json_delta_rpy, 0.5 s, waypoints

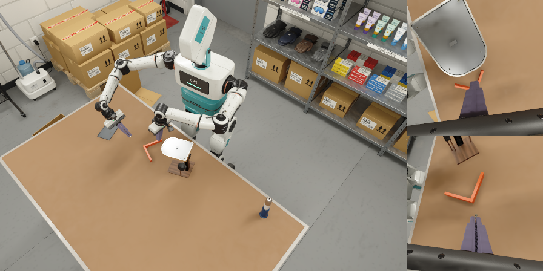R 473 -293 101, -14 48 -87, 92 -26 -29, 2. L 470 -29 250, 3 -19 -98, 100 -9 4, 0. Base. Camera 1201 757 1615, -51 -34 -79, -55 84 0

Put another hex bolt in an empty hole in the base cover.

{"right": {"position": {"x": -3.1, "y": 105.0, "z": 32.3}, "rotation": {"roll": 17.4, "pitch": -17.2, "yaw": 15.4}, "grip": 0.00}, "left": {"position": {"x": -3.8, "y": -87.2, "z": -59.6}, "rotation": {"roll": -5.7, "pitch": 2.3, "yaw": 12.2}}}
